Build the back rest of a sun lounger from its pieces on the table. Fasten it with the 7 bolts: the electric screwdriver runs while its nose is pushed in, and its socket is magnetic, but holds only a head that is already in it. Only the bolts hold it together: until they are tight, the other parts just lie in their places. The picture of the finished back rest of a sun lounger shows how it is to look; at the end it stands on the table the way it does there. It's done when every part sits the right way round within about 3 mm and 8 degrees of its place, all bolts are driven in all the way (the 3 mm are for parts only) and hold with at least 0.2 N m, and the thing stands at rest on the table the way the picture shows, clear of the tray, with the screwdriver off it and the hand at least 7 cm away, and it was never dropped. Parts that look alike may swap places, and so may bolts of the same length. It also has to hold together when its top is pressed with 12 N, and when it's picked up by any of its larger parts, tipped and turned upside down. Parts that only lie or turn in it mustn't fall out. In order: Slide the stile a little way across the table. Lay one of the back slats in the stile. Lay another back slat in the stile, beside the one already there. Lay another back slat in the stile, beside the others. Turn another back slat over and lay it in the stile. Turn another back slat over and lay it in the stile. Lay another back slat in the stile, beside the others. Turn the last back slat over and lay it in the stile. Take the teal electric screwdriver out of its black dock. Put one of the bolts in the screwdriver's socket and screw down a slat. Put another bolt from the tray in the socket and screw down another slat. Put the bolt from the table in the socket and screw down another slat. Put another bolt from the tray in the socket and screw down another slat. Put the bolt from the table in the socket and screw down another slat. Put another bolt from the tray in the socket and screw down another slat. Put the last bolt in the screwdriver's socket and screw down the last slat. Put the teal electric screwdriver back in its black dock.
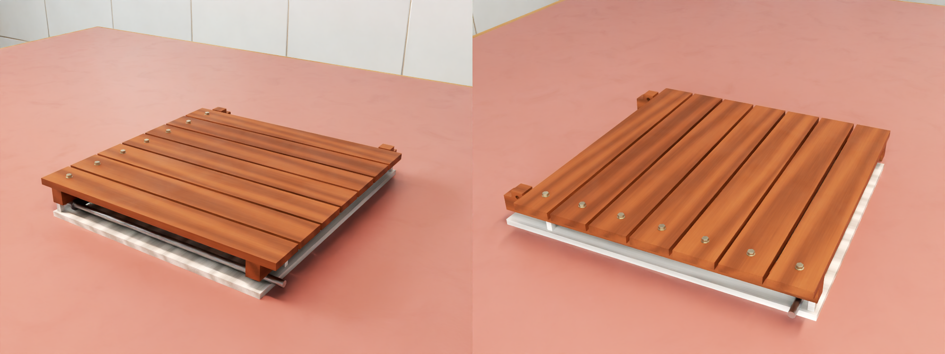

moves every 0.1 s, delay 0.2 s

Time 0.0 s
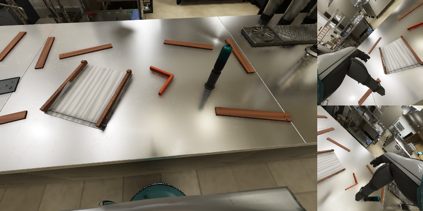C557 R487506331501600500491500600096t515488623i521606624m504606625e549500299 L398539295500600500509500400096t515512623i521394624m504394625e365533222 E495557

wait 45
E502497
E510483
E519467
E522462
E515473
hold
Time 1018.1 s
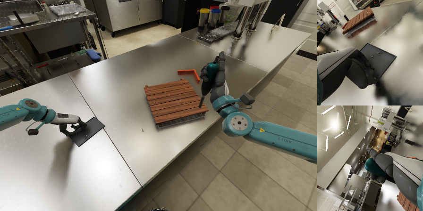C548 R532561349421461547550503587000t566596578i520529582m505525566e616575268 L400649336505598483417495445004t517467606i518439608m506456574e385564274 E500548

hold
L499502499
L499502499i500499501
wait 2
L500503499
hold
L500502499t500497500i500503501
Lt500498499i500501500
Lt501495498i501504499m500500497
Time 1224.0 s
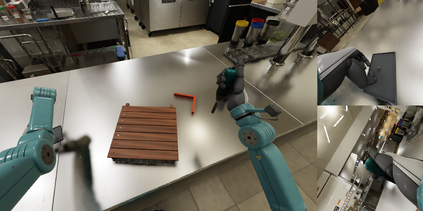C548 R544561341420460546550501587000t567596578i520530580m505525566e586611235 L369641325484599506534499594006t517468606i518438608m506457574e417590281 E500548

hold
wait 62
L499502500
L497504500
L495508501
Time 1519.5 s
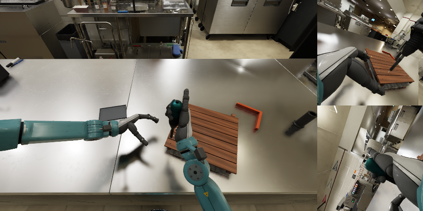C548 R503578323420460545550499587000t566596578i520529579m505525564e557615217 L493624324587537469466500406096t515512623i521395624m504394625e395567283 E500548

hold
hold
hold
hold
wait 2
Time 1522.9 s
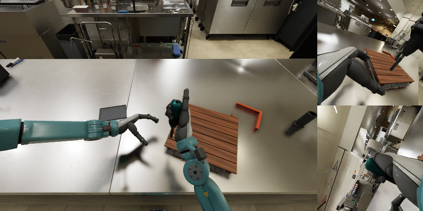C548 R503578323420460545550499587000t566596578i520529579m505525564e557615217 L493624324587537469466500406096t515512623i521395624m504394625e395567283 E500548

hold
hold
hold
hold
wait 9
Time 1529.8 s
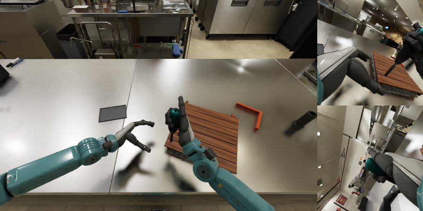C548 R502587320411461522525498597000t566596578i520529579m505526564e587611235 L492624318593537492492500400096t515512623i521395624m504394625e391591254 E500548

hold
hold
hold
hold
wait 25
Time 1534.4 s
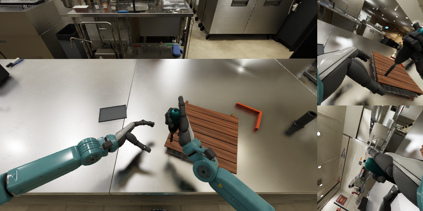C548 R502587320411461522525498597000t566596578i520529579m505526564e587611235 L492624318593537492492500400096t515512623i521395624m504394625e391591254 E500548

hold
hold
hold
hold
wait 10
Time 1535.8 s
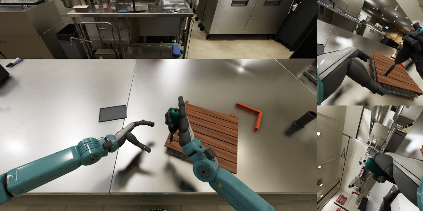C548 R502587320411461522525498597000t566596578i520529579m505525564e587611235 L492624318593537492492500400096t515512623i521395624m504394625e391591254 E500548

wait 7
R500500500
R499501500
hold
R500501500
hold
hold
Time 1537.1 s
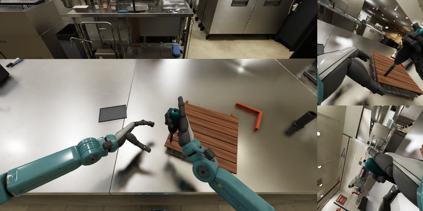C548 R501588320411461522525498597000t566596578i520529579m505525564e587611235 L492624318593537492492500400096t515512623i521395624m504394625e391591254 E500548

R500500500
R499501500
hold
R500500500
R500501500
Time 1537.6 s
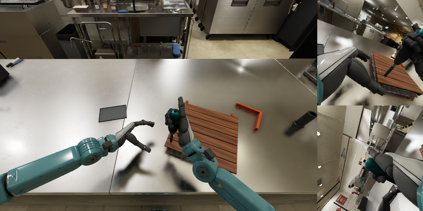C548 R501588320411461522525498597000t566596578i520529579m505525564e587611235 L492624318593537492492500400096t515512623i521395624m504394625e391591254 E500548

hold
hold
R500501500
hold
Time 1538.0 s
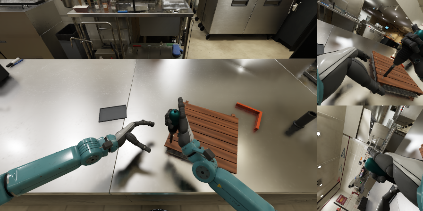C548 R501589320411461522525498597000t566596578i520529579m505525564e587611236 L492624318593537492492500400096t515512623i521395624m504394625e391591254 E500548

R500501500
hold
R499501500
hold
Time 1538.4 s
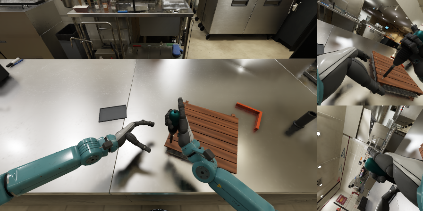C548 R501589320411461522525498597000t566596578i520529579m505525564e588610236 L492624318593537492492500400096t515512623i521395624m504394625e391591254 E500548

R500501500
hold
hold
hold
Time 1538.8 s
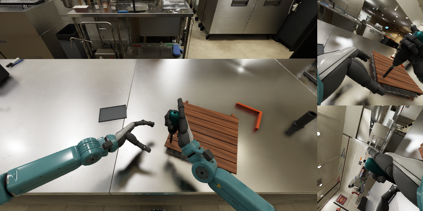C548 R501590320411461522525498597000t566596578i520529579m505526564e588610236 L492624318593537492492500400096t515512623i521395624m504394625e391591254 E500548

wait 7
Lt500491502i500508502m500504500
R500500500 L501498500500500498500t500485502i500514502m500509500
L503495500500500495500t500484501i500516501m500513500
R500501500 L506491500499500490500t500488500i500512500m500512500
L509488499499500486500t500490500i501509500m500512500
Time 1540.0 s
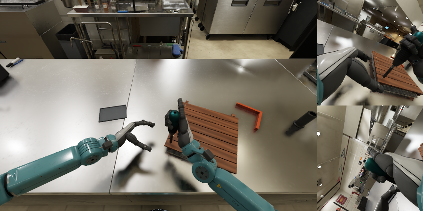C548 R501590320411461522525498597000t566596578i520529579m505526564e588610236 L492624318593536492492500400089t515504624i521403625m504398625e391591254 E500548

R500501500 L510485499499500484500t500494500i501505500m500511500
R500501500 L511484499499500483500t500496500i500503500m500505500
R500501500 L512484499498500483500t500499500m500499500
R500501499 L514485499498501484500t500492500i500505500m500501500
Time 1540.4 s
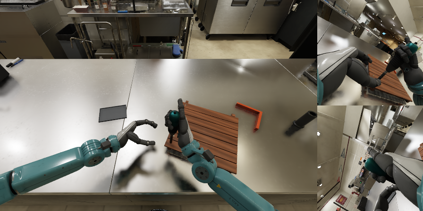C548 R501591320411461522525498597000t566596578i520529579m505526564e588610236 L495618318598518492492500400060t515490625i521416626m504414625e392591256 E500548

L516488499499501488500t501484498i500510499m500505499
L518492499500500493500t501480497i500513498m500508499
L520496497t500507500i500496500m500501500
L520497497500500499500i500491501m500498501
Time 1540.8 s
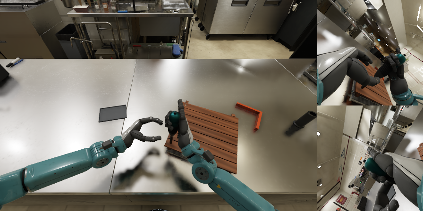C548 R502591319411461522525498597000t566596578i520529579m505526564e588610236 L501611318600496491491500400047t515482624i521422625m504417625e396593259 E500548

L517498498
R500500500 L512499499t500496500i500505500m500503500
L509500499t500494500i500505500m500505500
L506500499t500494500i500505500m500505500
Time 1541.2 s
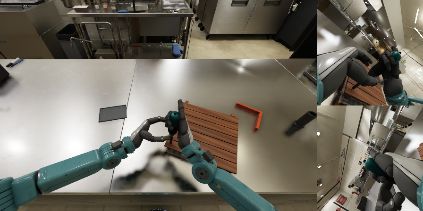C548 R502591319411461522525498597000t566596578i520529579m505526564e588610236 L509610317599493491491500400054t515487624i521419625m504418625e402598259 E500548

L504500500t500496500i500505500m500505500
L501500501t500496500i500505500m500505500
L500500501i500505500m500505500
Lt500496500i500505500m500505500
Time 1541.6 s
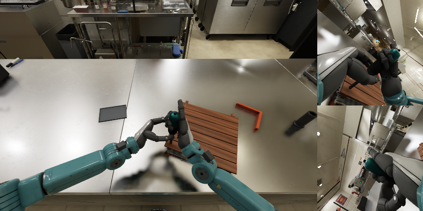C548 R502591319411461522525498597000t566596578i520529579m505526564e588610236 L512610317599493491491500400042t516481624i521424625m504423625e405600258 E500548

Lt500501500i500505500m500505500
Li500500499m500505500
Lm500505500
Lt500499500i500502500m500500499
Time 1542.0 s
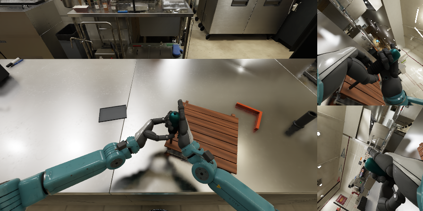C548 R502591319411461522525498597000t566596578i520529579m505526564e588610236 L512610317599493491491500400034t516478625i521430626m504430625e405600258 E500548

Lt501484497i500512498m500504498
Lt502470491i499521494m500509496
Lt504462485i499526490m500513495
Lt503465486
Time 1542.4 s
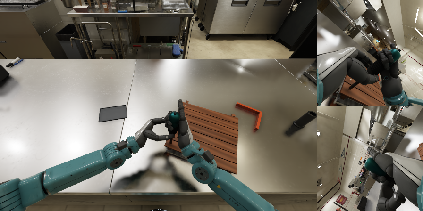C548 R502591319411461522525498597000t566596578i520529579m505526564e588610236 L512610317599493491491500400031t515478624i521431625m504432625e405600259 E500548

Lt503465486i499526490m501513495
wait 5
R500500500
R500502500
R500503500 L500501500
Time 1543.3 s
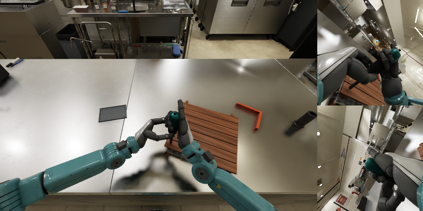C548 R502591319411461522525498597000t566596578i520529579m505525564e588610236 L512610317599493491491500400027t516475624i522432625m504433624e405600259 E500548

hold
R500502500 Lt504465486
R500502500
Lm500513496
R501503500 L500500500
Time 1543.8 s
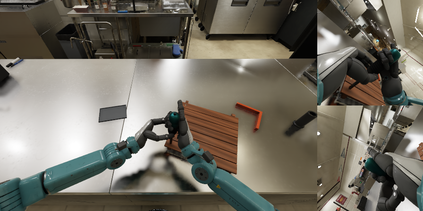C548 R501592319411461522525498597000t566596578i520529579m505525564e588610237 L512610317599493491491500400027t516475624i522432625m504433624e405600259 E500548

Li498527490
hold
R500502500
L500501500
Lm501512495
R501503500
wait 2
R500502500 L500501499
hold
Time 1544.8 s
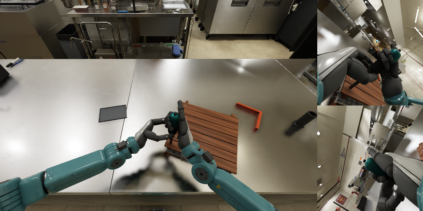C548 R501592319410461522525498597000t566596578i520529579m505526564e589610237 L512611317599493491491500400027t516475624i522432625m504434625e405600259 E500548

hold
L500501500
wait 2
R501503500
L500501500
L500501500
R500502501
hold
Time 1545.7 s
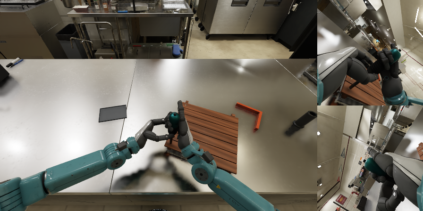C548 R502592319411461522525498597000t566596578i520529579m505526564e589610237 L512611317599493491491500400027t516475624i522432625m504434625e405600259 E500548

hold
R501502500
hold
hold
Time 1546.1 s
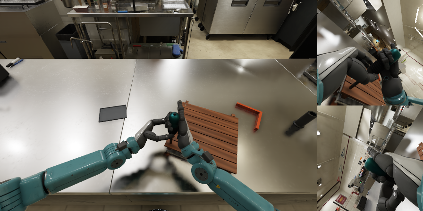C548 R501592320410461522525498597000t566596578i520529579m505526564e589610237 L512611317599493491491500400027t516475624i522432625m504434625e405600259 E500548

R500503500
L500501499
hold
hold
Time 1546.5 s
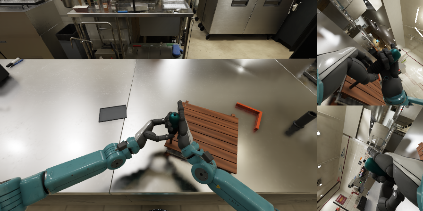C548 R501592319411461522525498597000t567596578i520529579m505526564e589610237 L512611317599493491491500400027t516475624i522432625m504434625e405600259 E500548

hold
hold
Lt503465486
L500501500
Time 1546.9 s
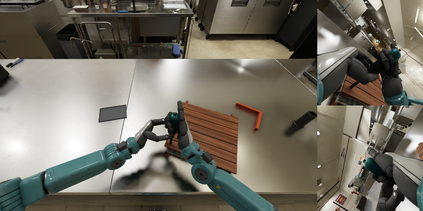C548 R501593319410461522525498597000t567596578i520529579m505526564e589610237 L512611317599493491491500400027t516475624i522432625m504434625e405600259 E500548

hold
hold
hold
hold
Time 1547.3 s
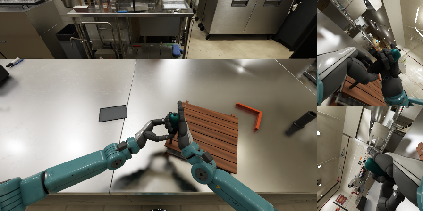C548 R501593319410461522525498597000t567596578i520529579m505526564e589610237 L512611317599493491491500400027t516475624i522432625m504434625e405600259 E500548

R501502500
hold
hold
R500503501 L500501500
